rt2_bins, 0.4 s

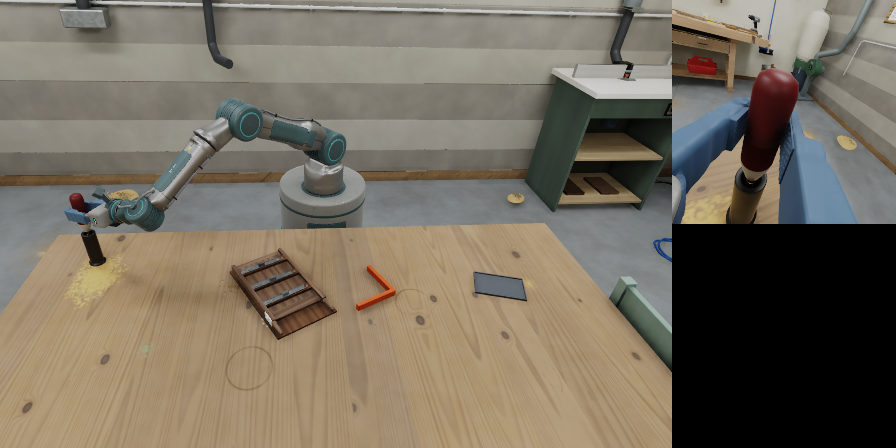R 350 -747 947, -50 -85 -18, -86 51 -1, 32. Base. Camera 1518 -180 1654, -82 13 -56, 13 99 3

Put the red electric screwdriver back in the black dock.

0 128 128 120 128 128 128 189 128 128 128
